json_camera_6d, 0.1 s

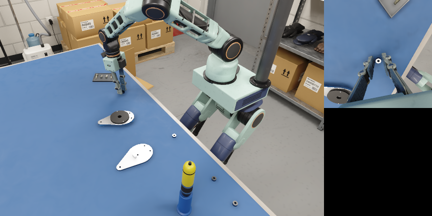R -204 -98 1252, 10 80 60, 46 -57 68, 25. Camera 752, 1 -77 -64
{"arm": {"position": [-0.204, -0.098, 1.252], "rotation": [-0.885, -0.204, 0.419, 0.455, -0.569, 0.685], "gripper": 0.025}}

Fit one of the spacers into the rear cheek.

{"arm": {"position": [-0.203, -0.098, 1.252], "rotation": [-0.885, -0.202, 0.420, 0.455, -0.571, 0.683], "gripper": 0.012}}
